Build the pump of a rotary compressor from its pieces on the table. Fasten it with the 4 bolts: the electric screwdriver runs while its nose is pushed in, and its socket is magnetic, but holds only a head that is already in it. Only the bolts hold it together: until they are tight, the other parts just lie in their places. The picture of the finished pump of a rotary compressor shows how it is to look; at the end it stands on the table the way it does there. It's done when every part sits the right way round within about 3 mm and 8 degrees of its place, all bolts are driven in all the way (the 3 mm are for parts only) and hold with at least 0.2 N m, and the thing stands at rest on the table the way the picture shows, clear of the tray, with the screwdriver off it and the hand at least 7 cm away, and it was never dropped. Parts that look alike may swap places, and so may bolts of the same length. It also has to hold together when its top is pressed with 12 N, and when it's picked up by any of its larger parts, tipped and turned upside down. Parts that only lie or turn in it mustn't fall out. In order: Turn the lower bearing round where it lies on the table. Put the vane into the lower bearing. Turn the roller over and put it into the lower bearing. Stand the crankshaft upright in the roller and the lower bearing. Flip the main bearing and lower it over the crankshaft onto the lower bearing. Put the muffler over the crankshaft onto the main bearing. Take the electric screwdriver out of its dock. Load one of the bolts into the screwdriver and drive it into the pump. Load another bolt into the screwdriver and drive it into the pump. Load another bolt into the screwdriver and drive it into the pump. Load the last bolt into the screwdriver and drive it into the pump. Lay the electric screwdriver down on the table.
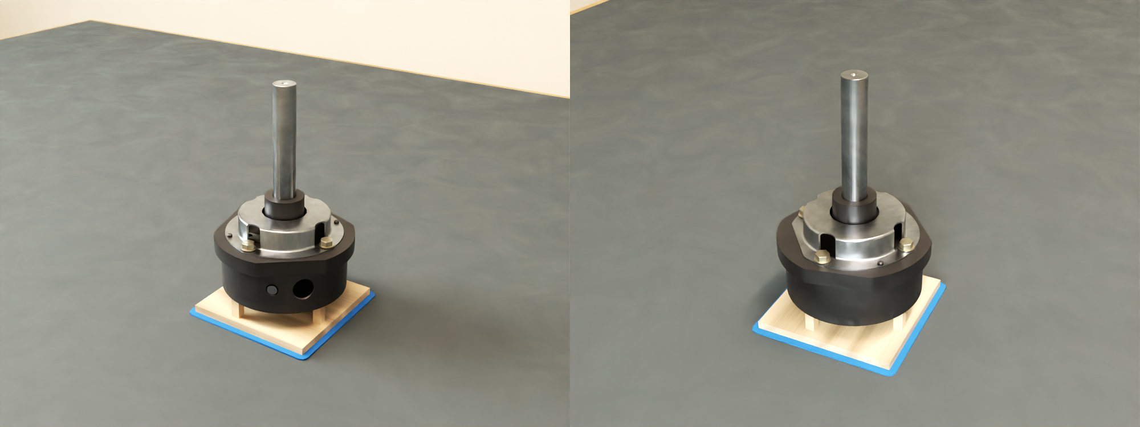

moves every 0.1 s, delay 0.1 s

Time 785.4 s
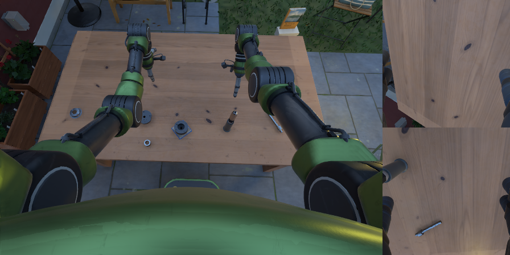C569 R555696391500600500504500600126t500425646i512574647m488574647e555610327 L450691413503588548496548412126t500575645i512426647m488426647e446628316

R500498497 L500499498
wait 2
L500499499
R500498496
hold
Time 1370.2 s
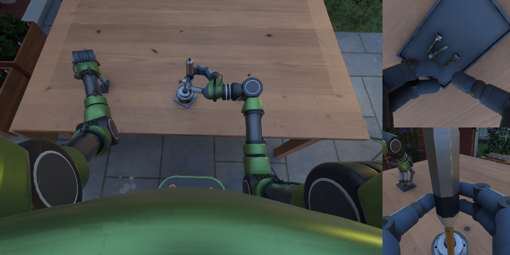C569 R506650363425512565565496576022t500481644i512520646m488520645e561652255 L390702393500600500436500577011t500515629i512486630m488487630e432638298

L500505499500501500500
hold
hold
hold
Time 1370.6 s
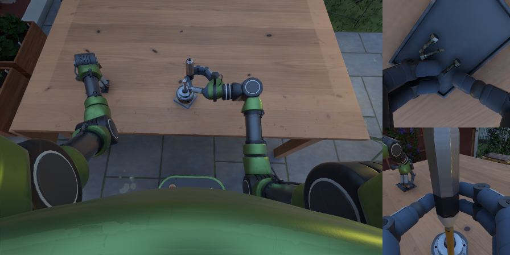C569 R506650363425512565565496576022t500481644i512520646m488520645e561652255 L390704393500600500437500578011t500515629i512486630m488487630e432637298

hold
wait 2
Li500500501
hold
Lt500500501
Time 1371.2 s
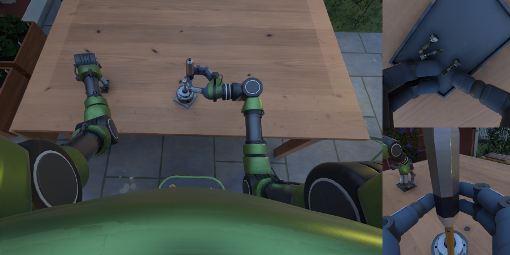C569 R506650363425512565565496576022t500481644i512520646m488520645e560652255 L389704393500600500437500578011t500514629i512486630m488487630e432637298

hold
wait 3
Lt500501500
hold
hold
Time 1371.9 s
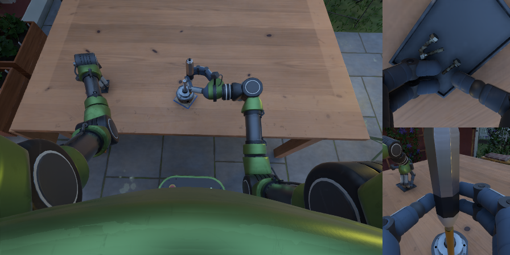C569 R506650363425512565565496576022t500481644i512520646m488520645e560652255 L389704393500600500437500578011t500514630i512486631m488487630e432637298

hold
hold
hold
hold
hold
Lt500501501
hold
hold
hold
hold
hold
hold
Lt500502500
hold
hold
hold
Lt500501501
hold
hold
hold
hold
hold
hold
Lt500500501
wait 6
L501500499
hold
L501501499t500501500
Lt500499500i500503499m500502500
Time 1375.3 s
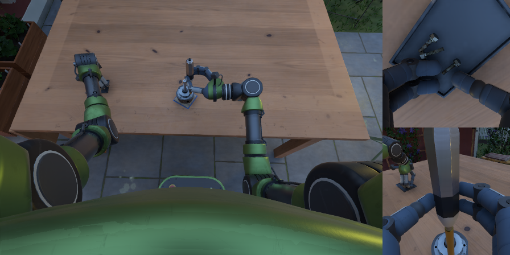C569 R506650364425512565565496576022t500481644i512520646m488520645e560652255 L390704393500600500437500578011t500514630i512486631m488487630e432637299

L501501499t500498499i500502499m500501500
L500501499t500496498i500503498m500503499
Lt500493497i500504498m500504498
L500501499t500495497
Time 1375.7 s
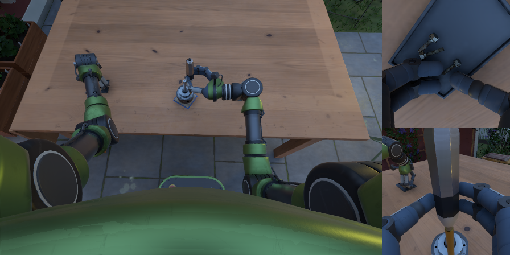C569 R506650364425512565565496576022t500481644i512520646m488520645e560652255 L390705393500600500437500578006t500511628i512489630m488488630e432637299

Lt500496498i500504499m500503499
Lm500502500
L501500499t500498500m500502500
Lt500498500i500502500m500503500
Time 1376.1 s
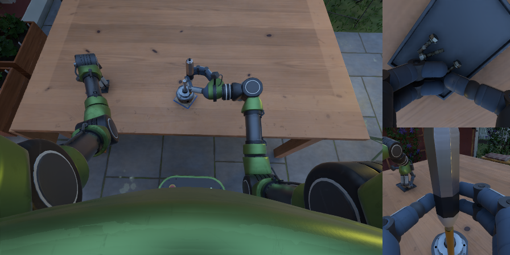C569 R506650363425512565565496576022t500481644i512520646m488520645e560652255 L390705393501600500437501578000t500506626i512493628m488492629e432637299

Lt500498500
L500501499t500498500i500502500
Lt500498500i500502500m500503500
L500502499i500503499m500503499
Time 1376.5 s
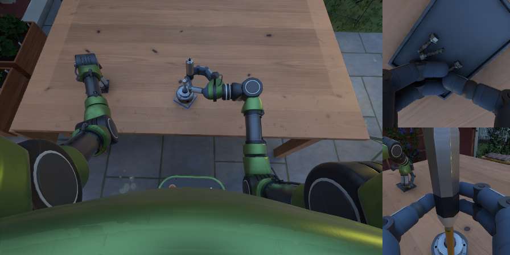C569 R506650364425512565565496576022t500481644i512520646m488520645e560652255 L390705393501600500437501578000t500505626i512494629m488493629e431637299

Li500502499
L500501499t500501501i500501500m500501500
Lm500501501
hold
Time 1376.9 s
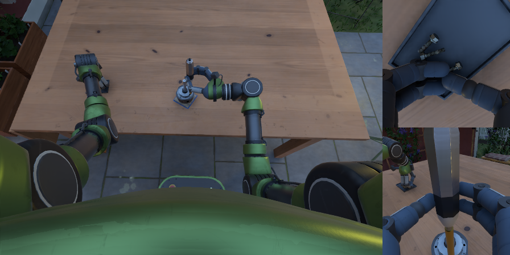C569 R506650364425512565565496576022t500481644i512520646m488520645e560653256 L389705393501600500437501578000t500505627i512494629m488493629e431637299

Lt500500501
Lm500502500
Lt500499500i500502499
Lt500498499m500503499
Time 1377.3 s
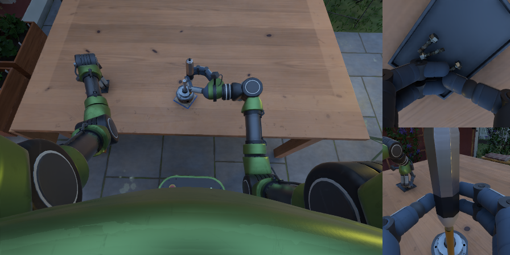C569 R506650364425512565565496576022t500481644i512520646m488520645e560652256 L389705393501600500437501578000t500505627i512494630m488493630e431637299

Lt500497499i500503499m500504499
Lt500499500i500502499m500503499
Lt500500501i500501500m500502500
hold
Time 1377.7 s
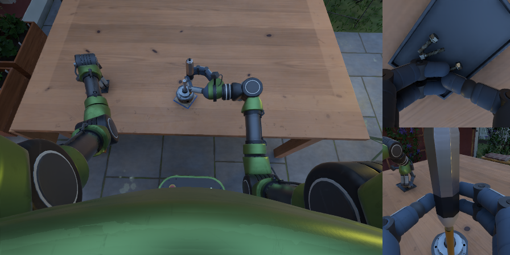C569 R506650364425512565565496576022t500481644i512520646m488520645e560652256 L389705393501600500437501578000t500504627i512494630m488494629e431637299

hold
Li500502499
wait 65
R500498499
R498495498499500500500 L500500499
R496490497 L501498499501500501500
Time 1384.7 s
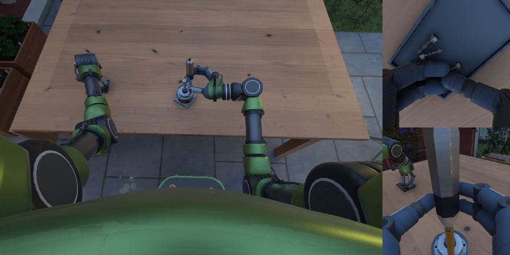C569 R506649364425512565565496576022t500481644i512520646m488520645e560652256 L389705393501600500437501578000t500504627i512494630m488494630e431637299

R492482496499500500500 L504494499501501503500
R488474495499501500500 L510490499502502505500t500499500
R482465496499501501500 L519486498504503509500m500502499
R476458498499502501500 L530485496506505513500
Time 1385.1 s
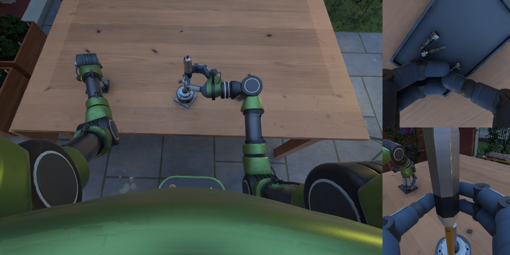C569 R495643362425514565565497576022t500481644i512520646m488520645e552652255 L383703392497600501438497578000t500504628i512495630m488494630e426639295

R471453503499502502500 L542484493508507518500
R466451508500502502500 L551485490510508521500
R463453513501502502500 L558488488512510523500
R460457517501503502500 L563490486513511523500
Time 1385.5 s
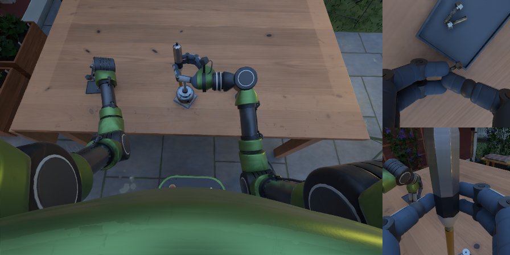C569 R492629364427513567567499574022t500481644i512520646m488520645e558651263 L405698391477597512447478582000t500504628i512494630m488495630e445647283

R460466519501503501500 L565492484513512523500
R462476519501504501500 L566493483513513523500
R466486518501503500500 L565493483513514523500
R472495515501503500500 L565493482513515522500
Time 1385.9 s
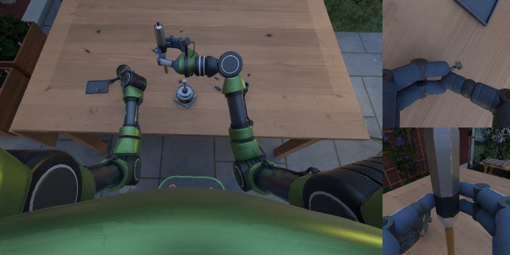C569 R480618370429512569570499572022t500481644i512520646m488520645e554649270 L423696387458587527464457583000t500504628i512495630m488495630e451651270

R480501511501502499500 L564491482514516522500
R488504507501502499500 L563488483515517522500
R494503503 L561483484516518522500
L559478486516519521500
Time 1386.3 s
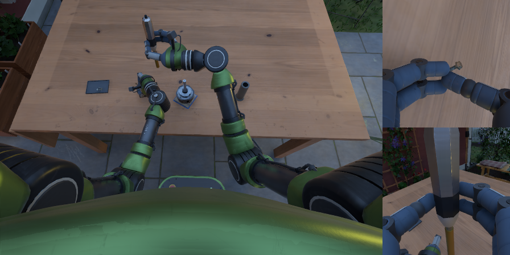C569 R473618375431512571572498570022t500481644i512520646m488520645e550648275 L444693382444568548492438578000t500504628i512495630m488495630e453653258

L554471488517519520500
L549465490517518519500
L541459493517517518500
L533456496516515516500
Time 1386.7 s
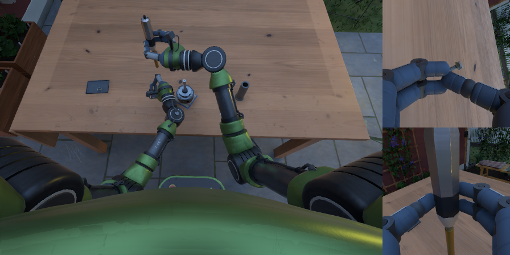C569 R472618376431512572572498569022t500481644i512520646m488520645e550648275 L464682378444539573527425561000t500504628i512495630m488495630e450653251

L524458498513512513500
L517463499511510510500
L510472500508507507500
L506481500505505505500
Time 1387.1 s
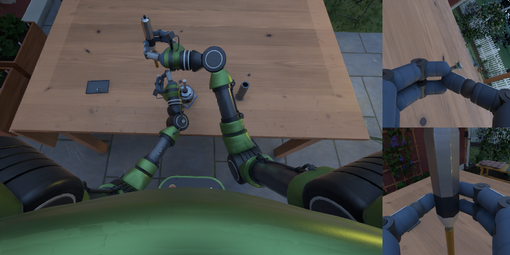C569 R472618376431512572572498569022t500481644i512520646m488520645e550648275 L472668377451520585545423544000t500504628i512495630m488495630e449653248

hold
hold
L500498499
hold
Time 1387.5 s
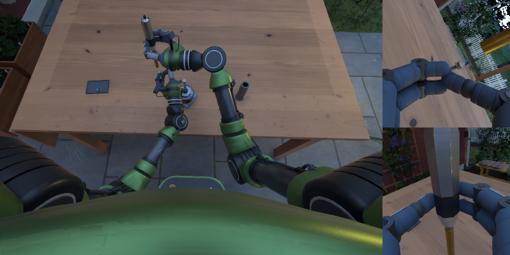C569 R472618376431512572572498569022t500481644i512520646m488520645e550648275 L473664378453516587549423541000t500504628i512495630m488495630e449653248

hold
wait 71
L500499499498499500500
L500499498496497498500
L500497498492495497500
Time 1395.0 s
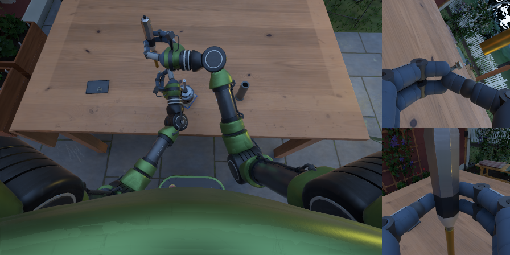C569 R472618376431512572572498569022t500481644i512520646m488520645e550648275 L473664377452517586549423542000t500504628i512495630m488495630e449653248

L500496497488493495500
L501495497485493494500
L503496497483493493500i500502499
L503496497483493493500
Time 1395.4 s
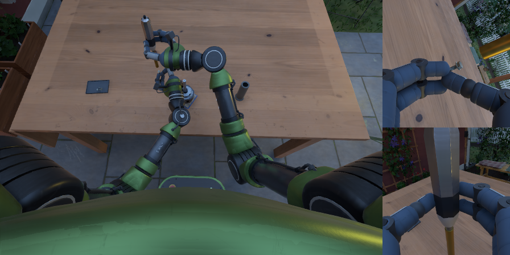C569 R472618376431512572572498569022t500481644i512520646m488520645e550648275 L473664377447531579541427555000t500504628i512495630m488495630e449653249

L504496497484494494500
L503497497487496495500
L502499497491498497500i500502499
L501499498
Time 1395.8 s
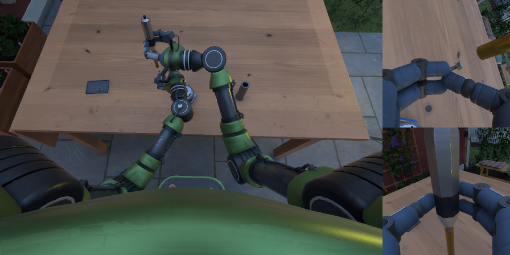C569 R472618376431512572572498569022t500481644i512520646m488520645e550648275 L474663376445549568532437570000t500504628i512495630m488495630e452653252

L501499499498499499500
hold
hold
hold
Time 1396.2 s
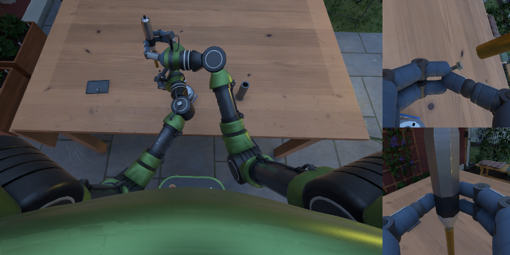C569 R472618376431512572572498569022t500481644i512520646m488520645e550648275 L474663376445550567531438572000t500504628i512495630m488495630e452653253

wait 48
L499497499
L498494501500498500500
L497491502500497499500
L497490503
L497491502
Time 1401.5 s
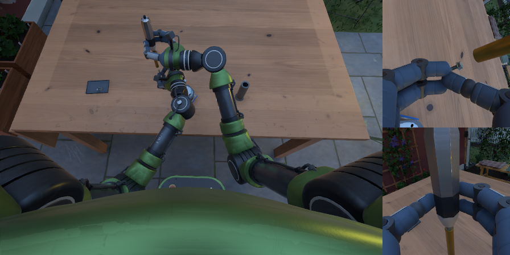C569 R472618376431512572572498569022t500481644i512520646m488520645e550648275 L473662376444551566529438572000t500504628i512495630m488495630e453653254

L498493501
L499493500
L500494500
L500495499
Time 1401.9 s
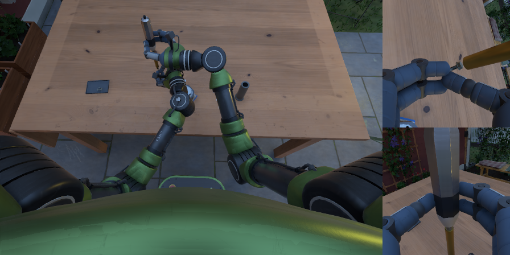C569 R472618376431512572572498569022t500481644i512520646m488520645e550648275 L472659377444551565528438573000t500504628i512495630m488495630e453653255

L500496499
L500497498
L501497498
L501498497
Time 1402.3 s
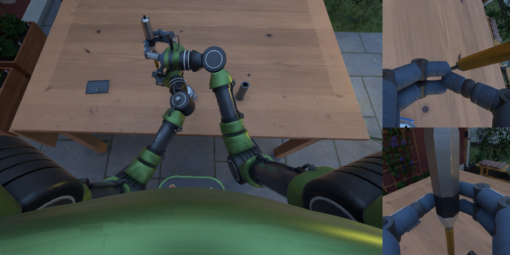C569 R472618376431512572572498569022t500481644i512520646m488520645e550648275 L472658377444551565528438573000t500504628i512495630m488495630e453653255

L502498497
L501499497501500501500
L501499498502500502500
L500500499505500503500
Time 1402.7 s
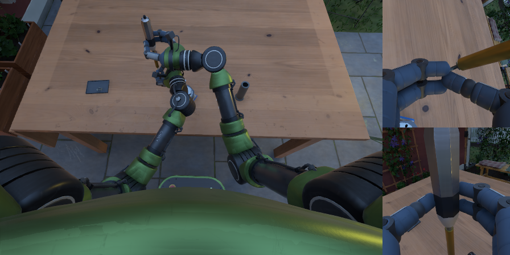C569 R472618376431512572572498569022t500481644i512520646m488520645e550648275 L473658377444551566528437573000t500504628i512495630m488495630e453653255

L500500499507500503500
L499500500509500504500
L499500500510500505500
L499500501511500506500
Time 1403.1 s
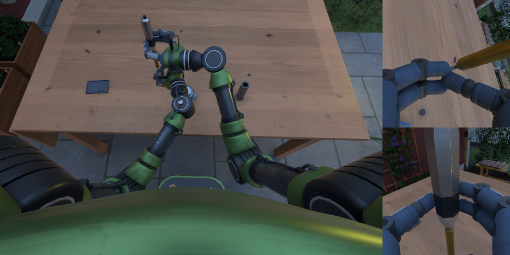C569 R472618376431512572572498569022t500481644i512520646m488520645e550648275 L472658377442543569531433567000t500504628i512495630m488495630e452653254

L499500501511500506500
L499499501511500505500
L499499501511500505500
L500500501509500505500
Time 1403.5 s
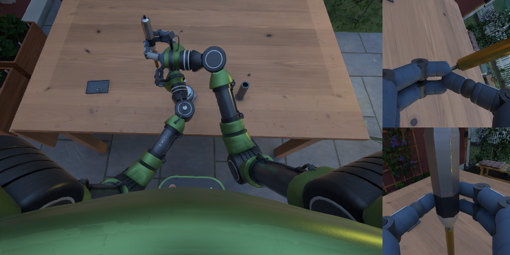C569 R472619376431512572572498569022t500481644i512520646m488520645e550648275 L472658378439530574535427558000t500504628i512495630m488495630e452653253

R500499499500500500500 L500500501508500504500
L500499500506500503500
hold
hold
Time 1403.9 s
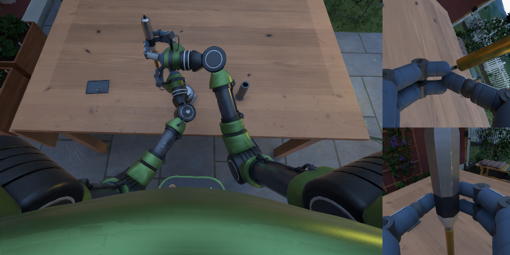C569 R472619376431512572572498569022t500481644i512520646m488520645e550648275 L472658378438521576538424552000t500504628i512495630m488495630e452653254

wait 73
Li500502499
L500500499t500501500i500501499m500501500
Lt500504501i500498500m500498500
Lt500507501i500495500m500496500
Li500495500m500495500
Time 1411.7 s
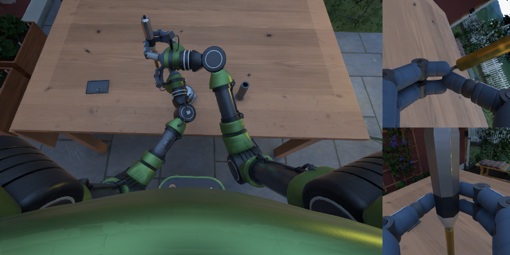C569 R472619376431512572572498569022t500481644i512520646m488520645e550648275 L472658378438520576539423551000t500506628i512494630m488494630e453653254

Lt500504501
Lt500503501i500497501m500497501
L501501499t500503500i500497500m500497500
L501503498t500503500i500497500
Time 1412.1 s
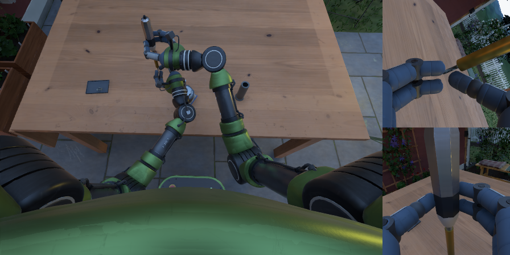C569 R472619376431512572572498569022t500481644i512520646m488520645e550648275 L472658378438520576539424551005t500512629i512490631m488489630e453653254

R501498498 L503504494500500499500m500498500
R501497498 L505505489500499498500i500498500
R503499498500502500500i500479491 L503506483499497495500t500501500
R506503499500503500500 L498508479498495492500
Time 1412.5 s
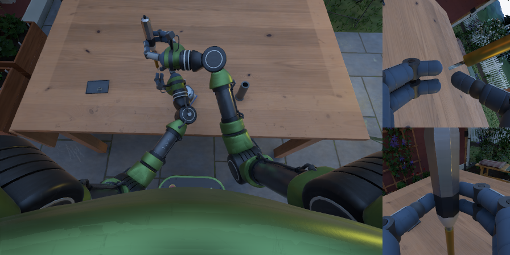C569 R472618376432512572572498569022t500481644i512520646m488520645e550648275 L473660376438521575537423552010t500514629i512487631m488487630e452653253

R512512498500506501500 L487511478496491487500
R518520498500509501500 L477514478493488483500
R524532497500512501500 L465518484492485479500
R530540497501514500500 L454521490490484476500
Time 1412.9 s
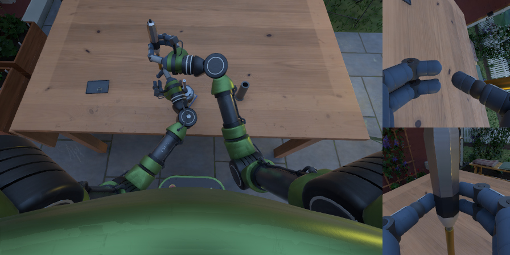C569 R477624376438512578578499562022t500481644i512520646m488520645e552650268 L466665369435538566516422560011t500515629i512486631m488487630e450653250

R533545495501514500500 L446522499490483475500
R533546495500514500500 L443521505490483475500
R528542495500512500500 L441520510491483476500
R522536495500510499500 L440519514491483477500
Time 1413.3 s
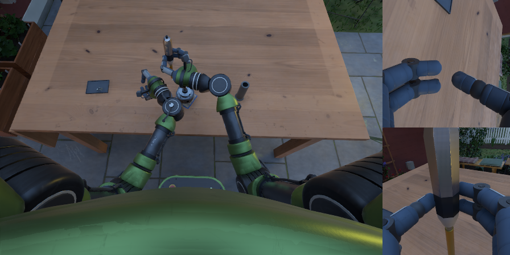C569 R487638375450511586586499551022t500481644i512520646m488520645e556652259 L450672369437560550486428568011t500515629i512486631m488487630e450653250

R515527496500507499500 L439519516491483478500
R509518497500505499500 L439518518492484478500
R504509498 L439518518492484477500
L438518518492484477500
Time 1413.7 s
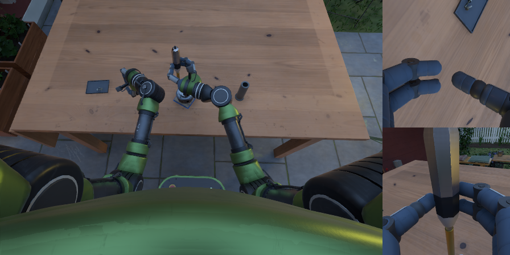C569 R492647374457512590590498544022t500481644i512520646m488520645e559653252 L430679375448580531455444569011t500515629i512486631m488487630e452653258

L438518519492484476500
L438519519491484476500
L439519518492485476500
L441518516492485476500
